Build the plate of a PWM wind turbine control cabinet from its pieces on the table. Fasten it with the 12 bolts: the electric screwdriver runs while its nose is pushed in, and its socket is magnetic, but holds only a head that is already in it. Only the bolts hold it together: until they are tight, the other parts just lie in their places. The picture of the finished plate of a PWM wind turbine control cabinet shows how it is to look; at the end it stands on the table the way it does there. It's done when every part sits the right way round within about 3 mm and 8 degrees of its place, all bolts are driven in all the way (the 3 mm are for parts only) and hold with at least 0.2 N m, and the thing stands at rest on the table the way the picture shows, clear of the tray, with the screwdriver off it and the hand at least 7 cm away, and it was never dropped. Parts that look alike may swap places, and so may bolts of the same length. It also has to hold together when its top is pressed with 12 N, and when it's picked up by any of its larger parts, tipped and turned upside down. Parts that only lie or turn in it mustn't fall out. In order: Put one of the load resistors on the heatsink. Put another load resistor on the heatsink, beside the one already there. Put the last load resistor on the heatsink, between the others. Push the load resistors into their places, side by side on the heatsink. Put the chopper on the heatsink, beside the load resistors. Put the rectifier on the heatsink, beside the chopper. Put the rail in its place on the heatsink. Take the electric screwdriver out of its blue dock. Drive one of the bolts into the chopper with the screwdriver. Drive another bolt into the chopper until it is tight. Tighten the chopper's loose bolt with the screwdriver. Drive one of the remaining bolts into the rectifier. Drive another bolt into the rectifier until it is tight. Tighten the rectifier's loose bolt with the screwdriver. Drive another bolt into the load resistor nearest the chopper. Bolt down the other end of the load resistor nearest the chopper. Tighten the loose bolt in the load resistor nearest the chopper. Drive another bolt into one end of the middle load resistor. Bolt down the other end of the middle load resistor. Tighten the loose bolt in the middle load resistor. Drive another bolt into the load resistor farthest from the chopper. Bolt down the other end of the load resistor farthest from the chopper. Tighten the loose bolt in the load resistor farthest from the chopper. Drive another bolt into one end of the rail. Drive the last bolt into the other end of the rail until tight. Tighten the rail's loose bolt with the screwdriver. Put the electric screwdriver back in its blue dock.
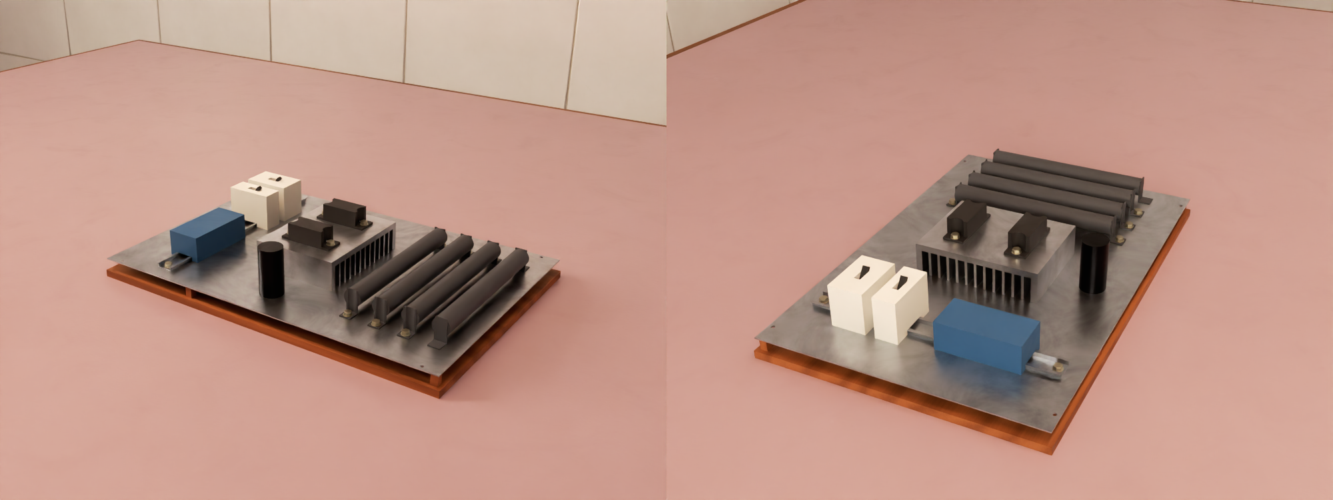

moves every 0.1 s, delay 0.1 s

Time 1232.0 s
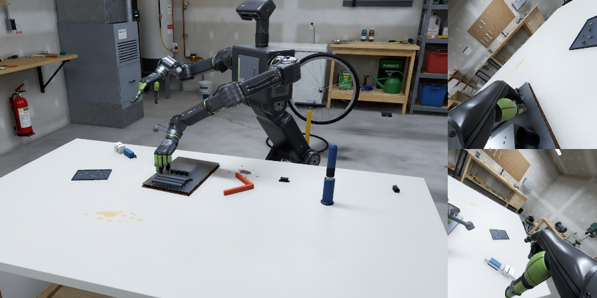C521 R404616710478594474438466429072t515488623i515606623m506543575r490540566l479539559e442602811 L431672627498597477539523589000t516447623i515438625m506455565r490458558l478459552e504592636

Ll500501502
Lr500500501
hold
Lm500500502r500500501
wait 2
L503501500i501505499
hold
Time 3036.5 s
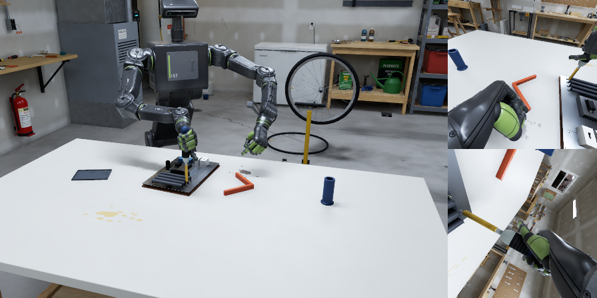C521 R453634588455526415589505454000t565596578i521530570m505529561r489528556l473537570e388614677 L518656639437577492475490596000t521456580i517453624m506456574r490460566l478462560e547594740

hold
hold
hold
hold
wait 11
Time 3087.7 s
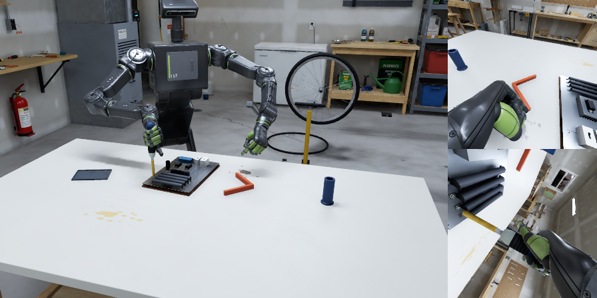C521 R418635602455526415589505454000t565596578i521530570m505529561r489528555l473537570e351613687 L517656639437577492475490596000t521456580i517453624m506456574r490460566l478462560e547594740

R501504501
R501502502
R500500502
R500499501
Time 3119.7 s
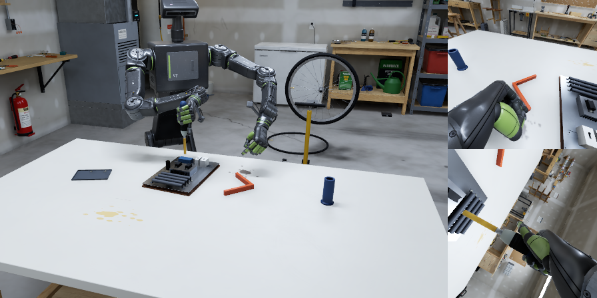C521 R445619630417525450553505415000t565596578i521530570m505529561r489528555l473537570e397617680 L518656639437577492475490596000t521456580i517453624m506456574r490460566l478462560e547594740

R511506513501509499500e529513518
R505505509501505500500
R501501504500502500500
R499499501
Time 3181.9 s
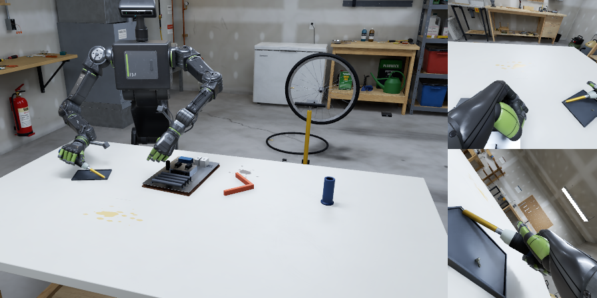C521 R333672626473577442512443419000t565597578i521530570m505529561r489528555l473537570e299637736 L420656622438577514510490599000t521456580i517453624m506456574r490460566l478462560e482594706

R500498504504503500500
R500498503503503500500
R501499502503502500500
R501499501503501500500
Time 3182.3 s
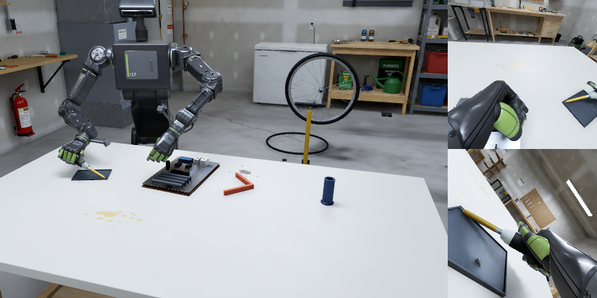C521 R333672628471580448508447415000t565597578i521530570m505529561r489528555l473537570e299637735 L420656622438577514510489599000t521456580i517453624m506456574r490460566l478462560e482594706

R501499500503502500500
R500500500504503499500
R500500501505503499500
R500499502506504499500
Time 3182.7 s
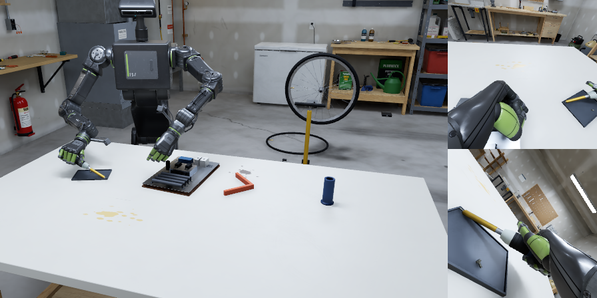C521 R333673628472583452505452413000t565597578i521530570m505529561r489528555l473537570e300637734 L420656622438577514510490599000t521456580i517453624m506456574r490460566l478462560e482594706

R501499503507505499500
R501500503508505498500
R501500502507504499500
R501499501504503500500
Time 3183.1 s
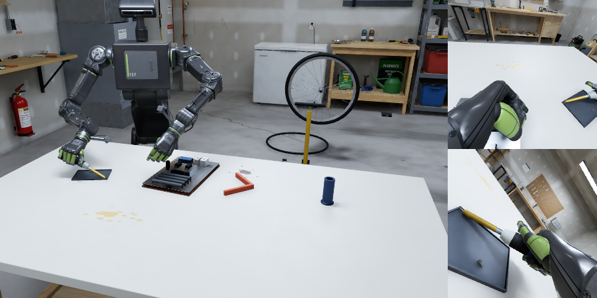C521 R334673629473589463499461408000t565597578i521530570m505529561r489528555l473537570e301636732 L420656622438577514510490599000t521456580i517453624m506456574r490460566l478462560e482594706

hold
hold
hold
hold
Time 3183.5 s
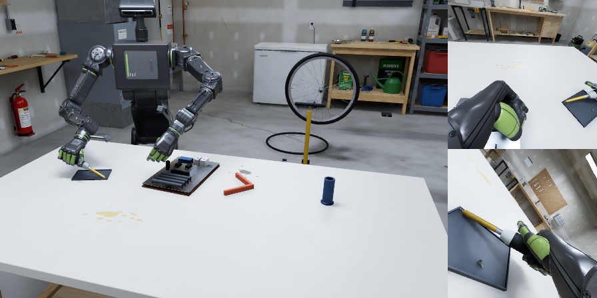C521 R334673630473590466497464407000t565597578i521530570m505529561r489528555l473537570e302636731 L420656622438577514510490599000t521456580i517453624m506456574r490460566l478462560e482594706

hold
hold
hold
hold
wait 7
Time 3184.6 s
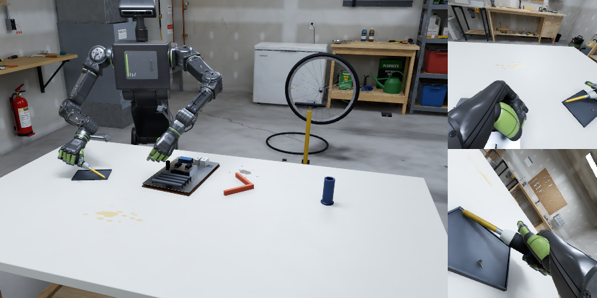C521 R334673630473590466497464407000t565597578i521530570m505529561r489528555l473537570e302636731 L420656622438577514510490599000t521456580i517453624m506456574r490460566l478462560e482594706

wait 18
R501499501501502500500
R500499502504503500500
R500499503507504499500
R500499503508505499500
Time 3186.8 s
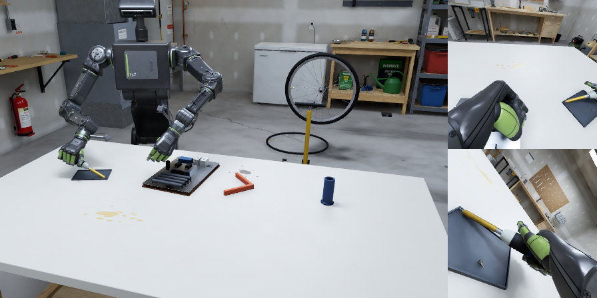C521 R334673630473592470494468405000t565597578i521530570m505529561r489528555l473537570e302636730 L420656622438577514510490599000t521456580i517453624m506456574r490460566l478462560e482594706

R500499503507505499500
R501499503506504499500
R500499503506504499500
R500498503505503500500
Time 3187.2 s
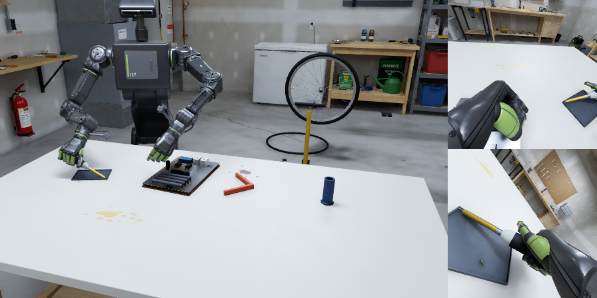C521 R334674632475595481488478403000t565597578i521530570m505529561r489528555l473537570e304635727 L420656622438577514510490599000t521456580i517453624m506456574r490460566l478462560e482594706

R500498503503502500500
R500498504503502500500
R500499503503502500500
R501499501502502500500
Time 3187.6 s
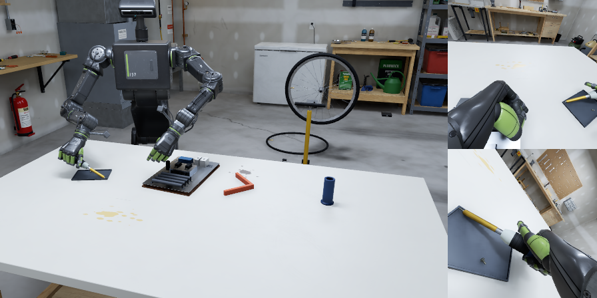C521 R334674633475596487485483403000t565597578i521530570m505529561r489528555l473537570e305635726 L420656622438577514510490599000t521456580i517453624m506456574r490460566l478462560e482594706

R501500500503502499500
R501500501505502499500
R501499502506503499500
R501499503507504499500
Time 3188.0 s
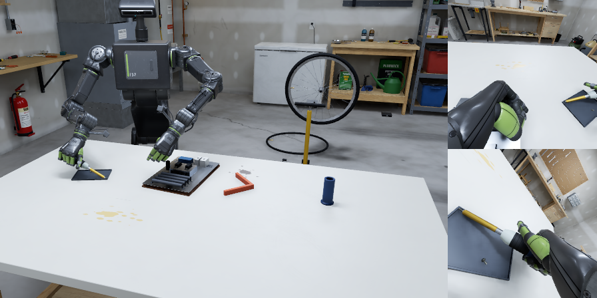C521 R334674634477597493482489402000t565597578i521530570m505529561r489528555l473537570e307634725 L420656622438577514510490599000t521456580i517453624m506456574r490460566l478462560e482594706

R501499503507504499500
R501498503507504499500
R501498503506504499500e505495490
hold
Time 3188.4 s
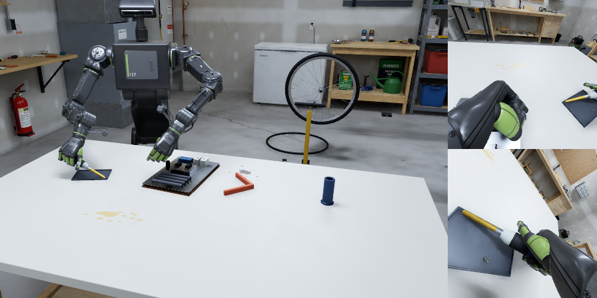C521 R335674635480598504477500403000t565597578i521530570m505529561r489528555l473537570e309633722 L420656622438577514510490599000t521456580i517453624m506456574r490460566l478462560e482594706

R501498501501501501500
hold
hold
R500499500
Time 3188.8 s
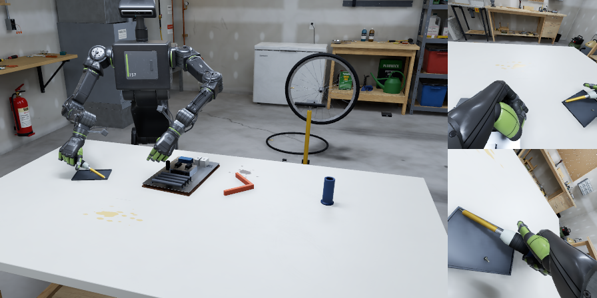C521 R335674636480598506475501403000t565597578i521530570m505529561r489528555l473537570e309632721 L420656622438577514510490599000t521456580i517453624m506456574r490460566l478462560e483594706

hold
hold
hold
hold
hold
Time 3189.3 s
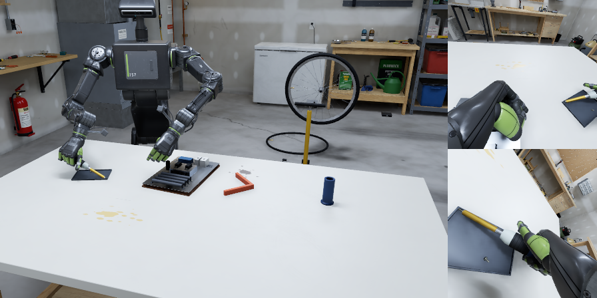C521 R335674635480598506476502403000t565597578i521530570m505529561r489528555l473537570e309632720 L420656622438577514510490599000t521456580i517453624m506456574r490460566l478462560e483594706

hold
hold
hold
hold
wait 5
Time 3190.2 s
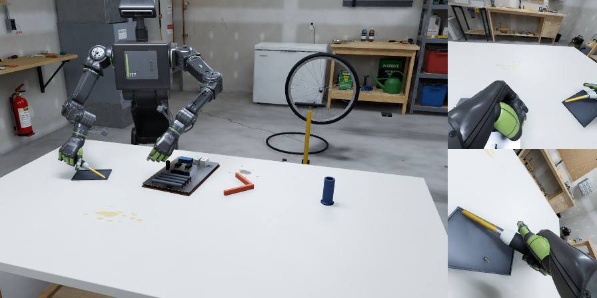C521 R335674635480598506476502403000t565597578i521530570m505529561r489528555l473537570e309632720 L420656622438577514510490599000t521456580i517453624m506456574r490460566l478462560e482594706

hold
hold
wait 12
R501499501502501500500
R501499502505503499500
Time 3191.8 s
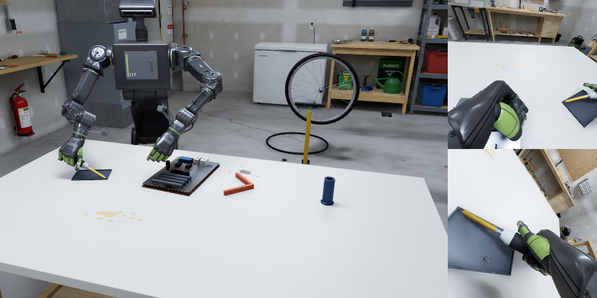C521 R335674635481598507476502403000t565597578i521530570m505529561r489528555l473537570e309632720 L420656622438577514510490599000t521456580i517453624m506456574r490460566l478462560e483594706

R501499503507504499500
R501498504507504499500
R501498504507504499500
R501498503507504499500
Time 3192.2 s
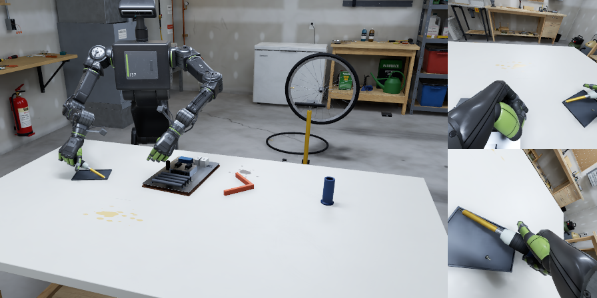C521 R335674637484597517471512405000t565597578i521530570m505529561r489528555l473537570e311631718 L420656622438577514510490599000t521456580i517453624m506456574r490460566l478462560e483594706

R500498503506503499500
R500497503504503499500
R500497504503502500500
R500497503503502500500
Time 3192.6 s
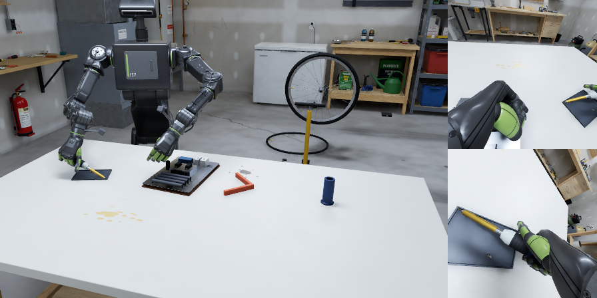C521 R336673638487596525467520408000t565597578i521530570m505529561r489528555l473537570e314630716 L420656622438577514510490599000t521456580i517453624m506456574r490460566l478462560e483594706

R501498502503502500500
R501499500502501500500
R501499500502501500500
R501498501504502499500
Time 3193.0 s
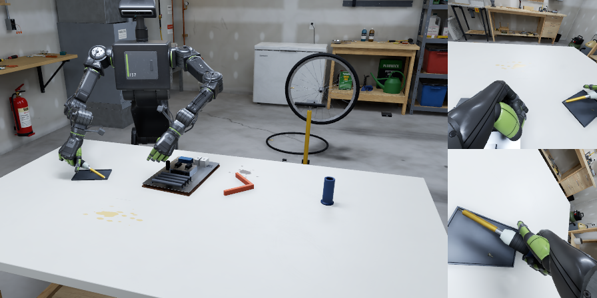C521 R336673639488595529466524409000t565597578i521530570m505529561r489528555l473537570e315629714 L420656622438577514510490599000t521456580i517453624m506456574r490460566l478462560e483594706

R501498502506504499500
R501498502507504499500
R501498503507504498500
R501498503507505498500
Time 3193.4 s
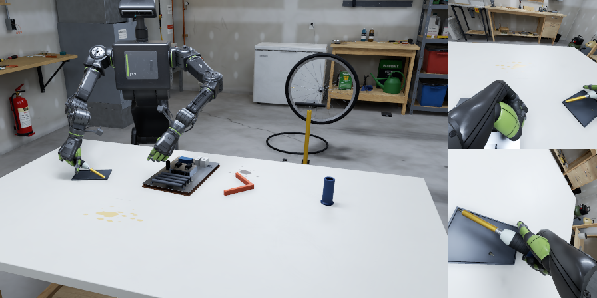C521 R337673640492592538463533413000t565596578i521530570m505529561r489528555l473537570e317627712 L420656622438577514510490599000t521456580i517453624m506456574r490460566l478462560e483594706

R501497503506504499500
hold
hold
hold
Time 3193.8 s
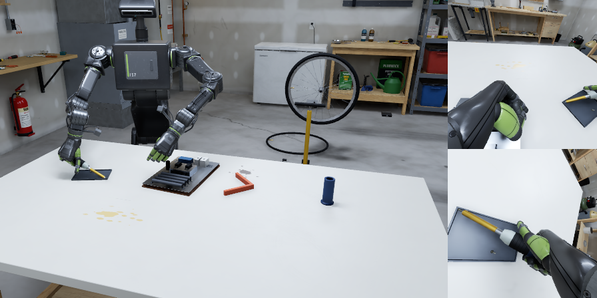C521 R337672641496590544460539417000t565596578i521530570m505529561r489528555l473537570e319625710 L420656622438577514510490599000t521456580i517453624m506456574r490460566l478462560e483594706

hold
hold
hold
hold
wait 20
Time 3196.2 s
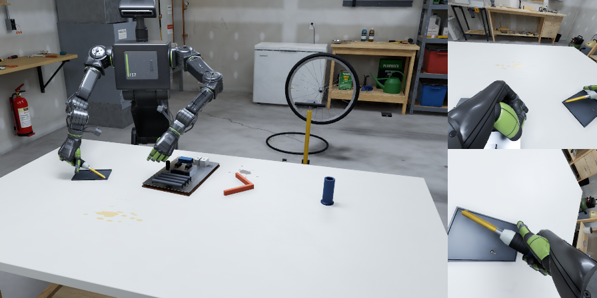C521 R337672641496590544460539417000t565596578i521530570m505529561r489528555l473537570e319625710 L420656622438577514510490599000t521456580i517453624m506456574r490460566l478462560e483594706

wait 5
R500498501
R500496501
R499495502
R497495502
R495494503
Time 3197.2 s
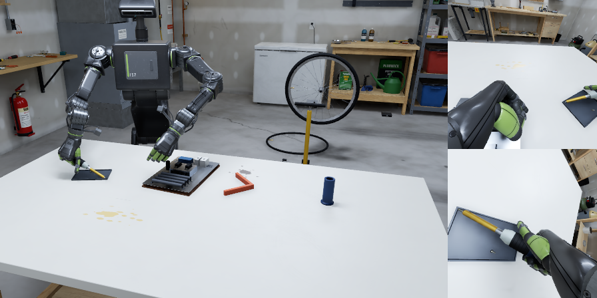C521 R337672641496590544460539417000t565597578i521530570m505529561r489528555l473537570e319625710 L420656622438577514510490599000t521456580i517453624m506456574r490460566l478462560e483594706

R494491504
R494490504
hold
hold
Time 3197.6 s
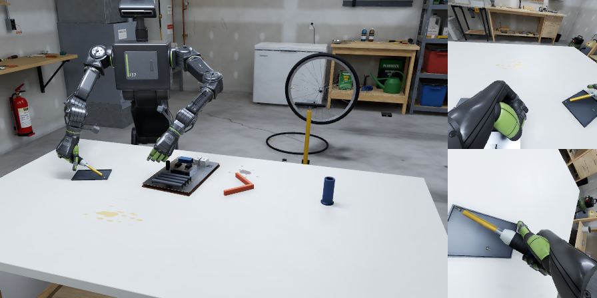C521 R335669642495590544459539417000t565597578i521530570m505529561r489528555l473537570e317625710 L420656622438577514510490599000t521456580i517453624m506456574r490460566l478462560e483594706

hold
hold
hold
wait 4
R500498501499500499500
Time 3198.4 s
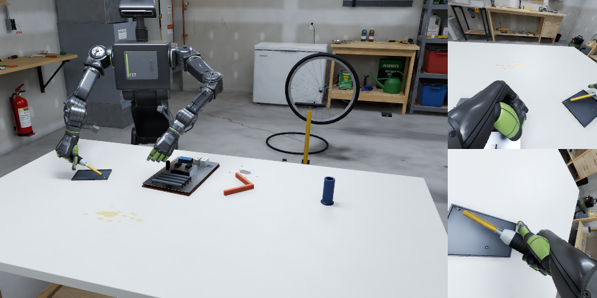C521 R335669642495589544459539417000t565597578i521530570m505529561r489528555l473537570e317625710 L420656622438577514510490599000t521456580i517453624m506456574r490460566l478462560e483594706

hold
hold
hold
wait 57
R499498500497498501500
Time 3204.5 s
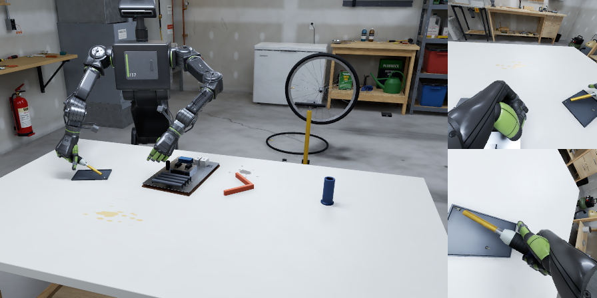C521 R335669642496590544460539417000t565597578i521530570m505529561r489528555l473537570e317626711 L420656622438577514510490599000t521456580i517453624m506456574r490460566l478462560e483594706

R499499499493496502500
R498500498489495503500
R498500497487493504500
R498500496485492504500
